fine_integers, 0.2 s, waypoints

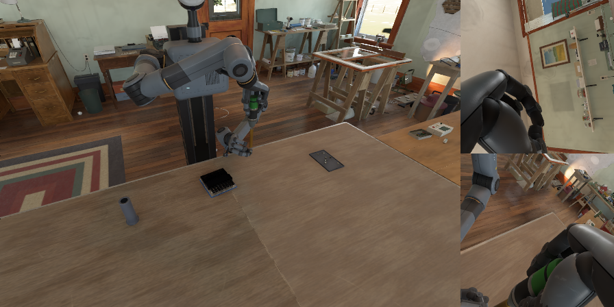R 508 78 350, -3 0 -100, -38 93 1, 26, tips 17 18 124, 25 60 125, 6 61 124, -14 42 56. L 515 74 151, 81 59 -7, -53 66 -53, 0, tips 17 -39 107, 24 -51 109, 6 -44 69, -13 -42 61. Base. Camera 1181 -288 722, -74 30 -60, 38 92 -2
50797,7776,34969,6026,-30583,-144,2638,1650,1759,12358,2464,5979,12514,560,6115,12439,-1353,4245,5610,51482,7384,15065,-9236,13592,508,0,1714,-3856,10734,2424,-5055,10894,560,-4411,6880,-1335,-4151,6051,0,0,0

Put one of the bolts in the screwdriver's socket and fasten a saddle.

50762,7790,35081,6028,-30591,-134,1185,1873,4675,11647,2465,4700,12031,560,4516,11636,-1340,4231,5642,51457,7382,15085,-9234,13589,509,0,1881,-4085,10637,2430,-4622,10587,560,-4411,6932,-1322,-4154,6042,12,-5,3
